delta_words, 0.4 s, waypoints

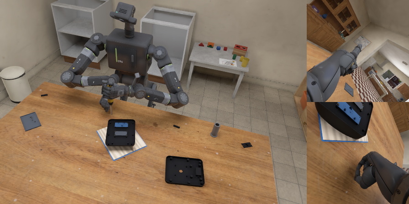R -235 1081 1183, -13 94 32, -26 28 -92, 0, tips 18 40 106, 19 52 108, 7 45 63, -10 43 56, -22 42 51. L -237 762 1027, -93 -11 34, 32 19 93, 0, tips 66 -95 80, 21 -37 70, 5 -33 67, -11 -36 71, -29 -44 73. Base. Camera 1126, 5 65 76, 100 -7 0

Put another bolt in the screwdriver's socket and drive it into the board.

R left 9 up 14 away 49 tipaway 16 ccw 23 tipright 2t503520486i505481485m500500500r500500500l500500500 L left 24 up 5 away 5 tipaway 0t499499501i500499497m500498494r500499496l500500499 B500500500
